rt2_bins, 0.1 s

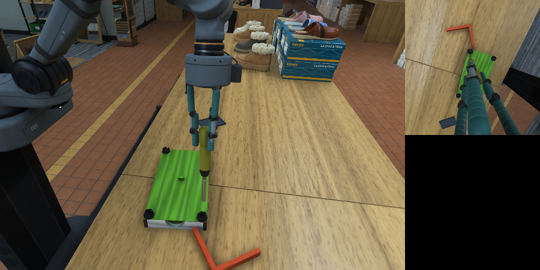R 645 -52 257, 2 -23 -97, -42 -89 20, 34. Base. Camera 703 -536 610, -11 82 -57, 99 15 2

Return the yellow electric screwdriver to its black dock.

0 128 128 128 128 128 128 206 128 141 128
